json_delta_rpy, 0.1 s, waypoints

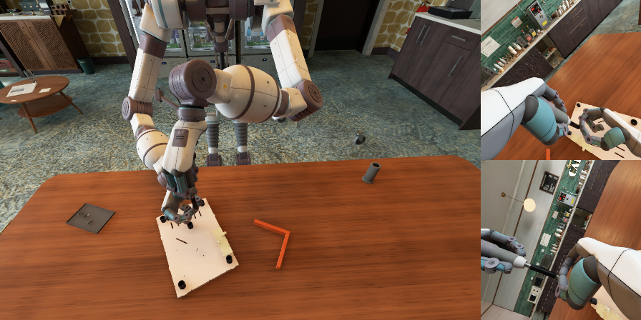R 737 -80 934, 50 84 21, 87 -49 -7, 0, tips 25 51 133, 28 66 135, 9 56 79. L 736 -80 1062, -5 8 -100, -96 27 7, 18, tips 22 -38 152, 34 -80 154, 8 -74 155. Base. Camera 1112 38 1487, -73 3 -68, 5 100 -2

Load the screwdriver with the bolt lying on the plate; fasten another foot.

{"right": {"position": {"x": -0.4, "y": -0.4, "z": -0.4}, "grip": 0.01, "thumb": {"thumb_x": 2.2, "thumb_y": 9.1, "thumb_z": -5.1}, "index": {"index_x": 1.8, "index_y": -9.0, "index_z": -5.0}, "middle": {"middle_x": 0.0, "middle_y": 0.0, "middle_z": 0.5}}, "left": {"position": {"x": -0.2, "y": -1.1, "z": 0.0}, "grip": 0.03, "thumb": {"thumb_x": 4.5, "thumb_y": -31.0, "thumb_z": -12.0}, "index": {"index_x": -3.4, "index_y": 22.7, "index_z": -9.1}, "middle": {"middle_x": -0.1, "middle_y": 7.7, "middle_z": -3.5}}, "base": {"forward": -0.3, "left": -0.4, "turn_left": 0.0}}
